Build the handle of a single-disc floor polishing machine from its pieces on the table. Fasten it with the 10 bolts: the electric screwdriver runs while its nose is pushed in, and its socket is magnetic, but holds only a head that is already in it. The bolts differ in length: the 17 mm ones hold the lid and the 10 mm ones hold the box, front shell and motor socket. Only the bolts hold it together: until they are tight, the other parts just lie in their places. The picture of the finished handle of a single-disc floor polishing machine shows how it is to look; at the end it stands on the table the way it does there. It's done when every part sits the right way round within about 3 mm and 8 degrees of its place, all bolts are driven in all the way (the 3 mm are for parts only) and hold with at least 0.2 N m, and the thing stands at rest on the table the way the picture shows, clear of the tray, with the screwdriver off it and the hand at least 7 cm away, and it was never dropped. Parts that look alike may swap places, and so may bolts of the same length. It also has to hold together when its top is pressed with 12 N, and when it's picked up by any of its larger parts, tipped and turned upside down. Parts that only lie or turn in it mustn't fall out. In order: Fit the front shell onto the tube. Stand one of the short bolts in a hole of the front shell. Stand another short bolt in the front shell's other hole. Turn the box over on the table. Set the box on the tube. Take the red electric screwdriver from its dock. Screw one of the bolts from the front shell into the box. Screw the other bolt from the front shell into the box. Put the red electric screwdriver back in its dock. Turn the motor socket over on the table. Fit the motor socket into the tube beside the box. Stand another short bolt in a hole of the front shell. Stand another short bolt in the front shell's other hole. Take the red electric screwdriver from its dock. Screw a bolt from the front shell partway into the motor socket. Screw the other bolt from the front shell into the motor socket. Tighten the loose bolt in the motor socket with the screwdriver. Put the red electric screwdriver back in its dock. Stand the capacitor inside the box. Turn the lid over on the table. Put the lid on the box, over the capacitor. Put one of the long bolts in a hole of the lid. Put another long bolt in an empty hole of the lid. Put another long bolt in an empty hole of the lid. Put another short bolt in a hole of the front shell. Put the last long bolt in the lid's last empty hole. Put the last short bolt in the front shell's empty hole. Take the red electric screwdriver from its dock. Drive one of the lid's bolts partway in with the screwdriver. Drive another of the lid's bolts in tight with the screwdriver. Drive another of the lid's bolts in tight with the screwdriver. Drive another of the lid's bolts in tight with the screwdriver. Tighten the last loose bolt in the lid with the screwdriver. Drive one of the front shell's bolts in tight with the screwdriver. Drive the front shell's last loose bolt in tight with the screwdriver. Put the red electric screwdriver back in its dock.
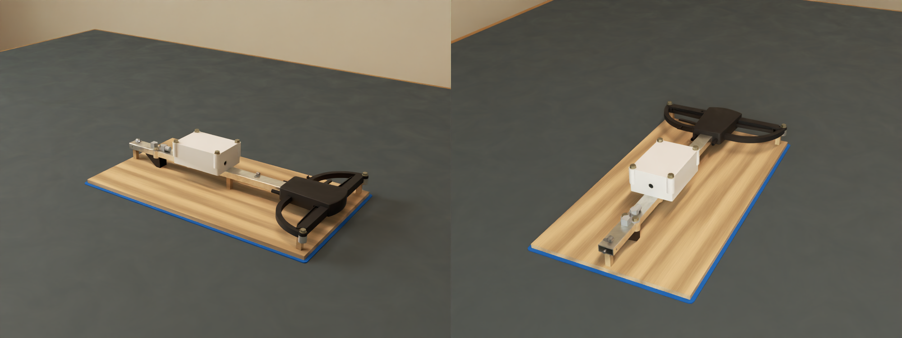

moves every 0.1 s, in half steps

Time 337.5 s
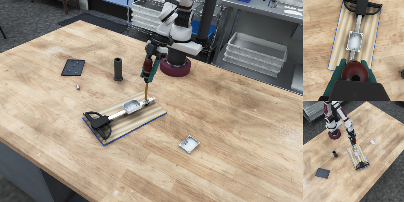C541 R505639439477594474430503572032

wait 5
R502504499
R502506499
R500508500
R500510500
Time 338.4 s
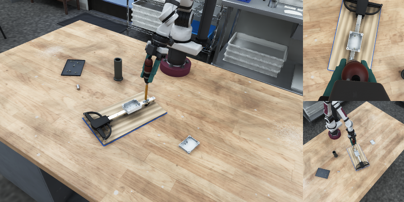C541 R505639439477594474430502572032

hold
hold
hold
hold
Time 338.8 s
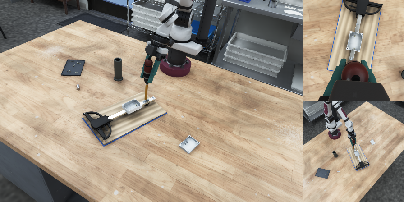C541 R505640439477594474430502572032

hold
hold
hold
hold
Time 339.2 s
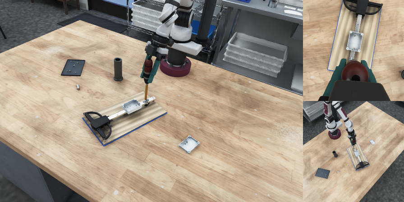C541 R505640439477594474430502572032

hold
hold
R501506502
hold
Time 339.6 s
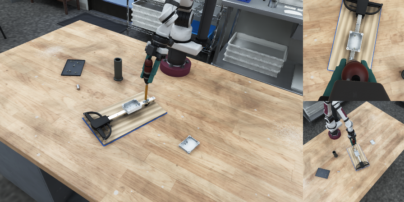C541 R505640439477594474430502571032

R500506500
hold
hold
hold
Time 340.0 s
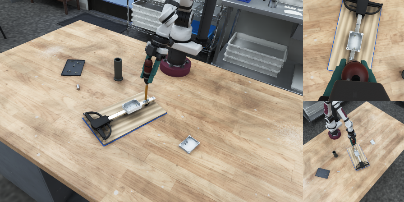C541 R505640439477594474430502572032

hold
hold
hold
R503508501
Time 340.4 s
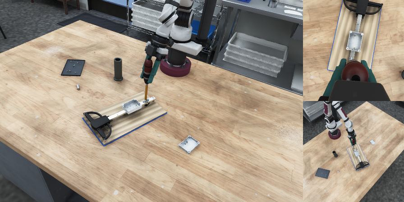C541 R505640439477594474430502572032

hold
hold
R500506500
hold
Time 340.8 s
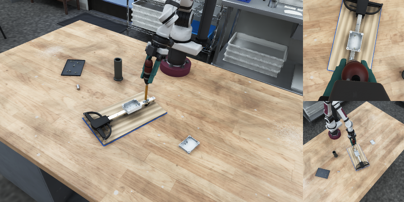C541 R505640439477594474430502571032

hold
hold
R501508502
hold
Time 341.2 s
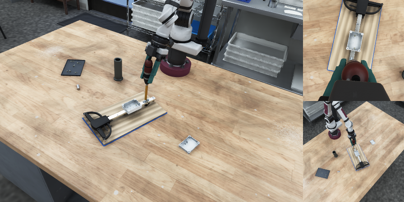C541 R505641439477594474430503572032

hold
R502506499
hold
hold
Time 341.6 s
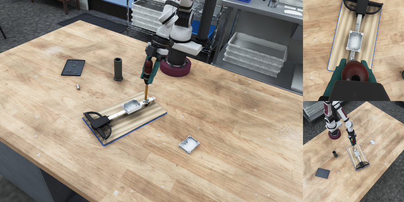C541 R505641439476594474430502572032

hold
hold
hold
hold
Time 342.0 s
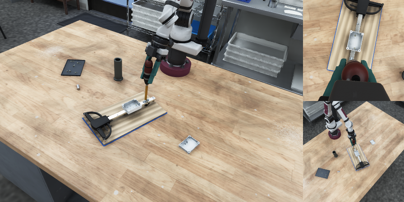C541 R505641439477594474429502571032

hold
hold
R500504500
R500502500499496498500
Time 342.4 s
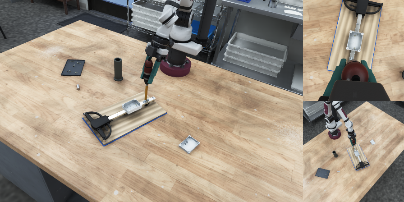C541 R505641439477594474430502571032

R500498500499494498500
R502498499500492500500
R501498497
R499498498
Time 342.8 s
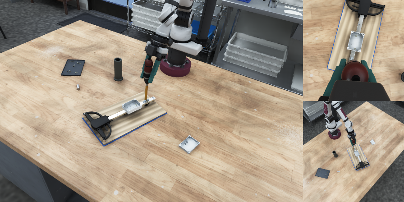C541 R505640439478594473427502568032

hold
R500496500
R500494500
R500492500
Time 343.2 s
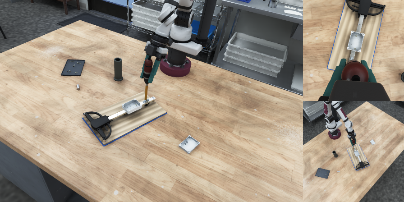C541 R505640438478594473427502568032

R500492500
R500494500
R500494500
R500494500
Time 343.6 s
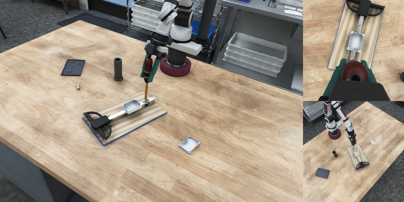C541 R505639438478594473427503568032

hold
hold
R500498500
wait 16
R500496500
R500494500
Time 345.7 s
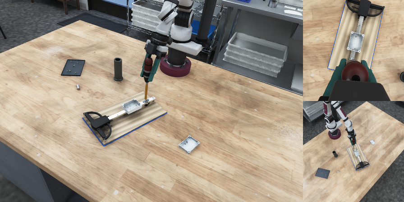C541 R505638438478594473427503568032

R500492500
R503490501
R503484501
R505484496
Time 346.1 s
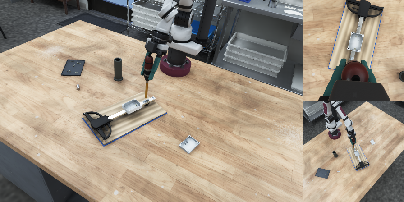C541 R506636439478594473427503568032

R511490488
R512500486
R506508492
R501510497
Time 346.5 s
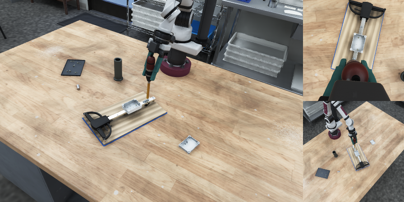C541 R507636436478594473427502568032

hold
hold
hold
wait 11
R501500502
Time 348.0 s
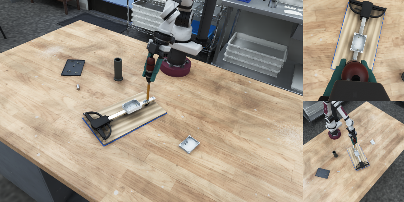C541 R507636436478594473427503568032

R501504502
R500506500
R499506498
R499506498
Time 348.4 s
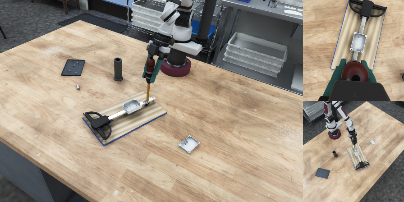C541 R507638436478594473427503568032

R500506500
R500506500
R500504500
R502504499
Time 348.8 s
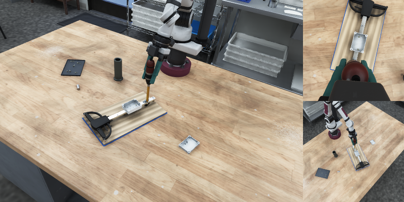C541 R507639436478594473427502568032

R502504499
R500504500
R500506500
R500508500
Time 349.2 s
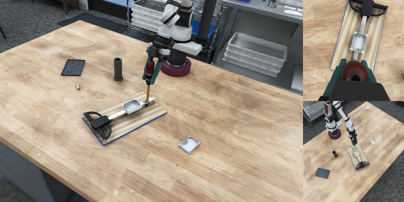C541 R507640436478594473427502568032

R500508500
hold
R500506500
hold
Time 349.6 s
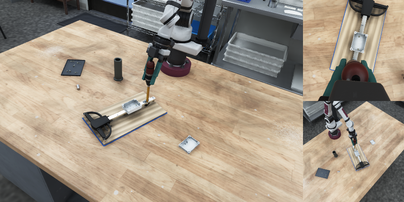C541 R507640436478594473427502568032

hold
hold
hold
hold
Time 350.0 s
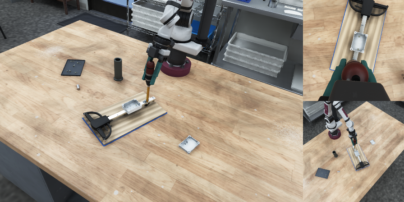C541 R507640436478594473427502568032

hold
hold
hold
R500506500
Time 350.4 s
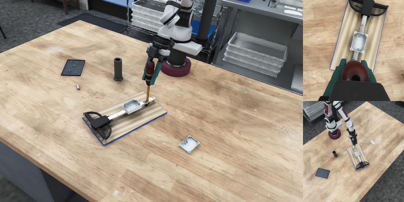C541 R507640436478594473427502568032

hold
hold
hold
R500504500499502498500
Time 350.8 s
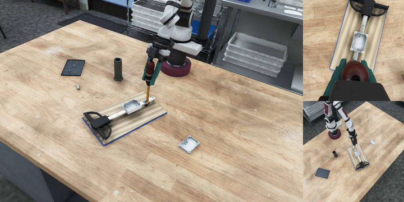C541 R507641436478594473426502568032

hold
hold
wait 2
R500504500500498500500
R500504500500496500500
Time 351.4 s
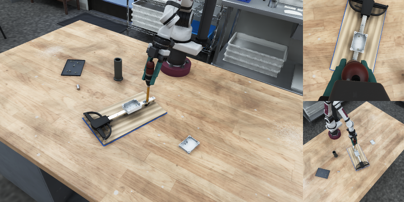C541 R507640436478594473427502568032

R500502500500494500500
R500500500500492500500
R500498500
R500498500
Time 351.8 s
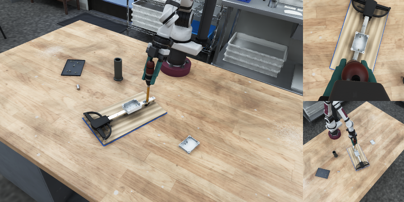C541 R507640436479594472424502565032

R500498500
R500496500
R500494500
R500492500
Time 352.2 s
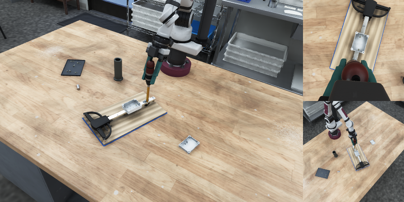C541 R507639436479594472424502565032

R500492500
R500492500
hold
R500494500
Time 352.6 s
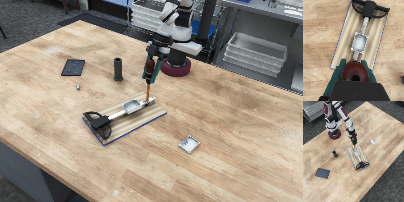C541 R507638436479594472424502565032

hold
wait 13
R500496500
R500494500
R500492500
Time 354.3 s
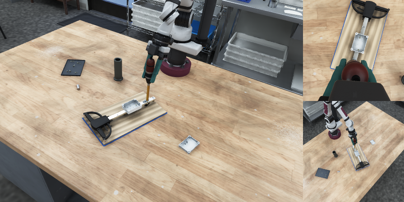C541 R507638436479594472424502565032

R500486500
R498476501
R490462509500498500500
R478452522500496500500
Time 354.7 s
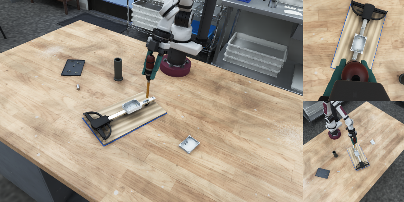C541 R506633437479594472424502564032

R460446538500494500500
R444444554500492500500
R435450565500492500500
R431454573501492502500
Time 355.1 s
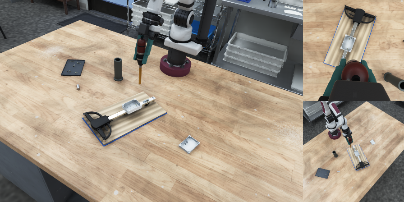C541 R496622447482594470420504560032

R433462578503490503500
R435468584503490503500
R438476589503490501500
R443484592503490501500
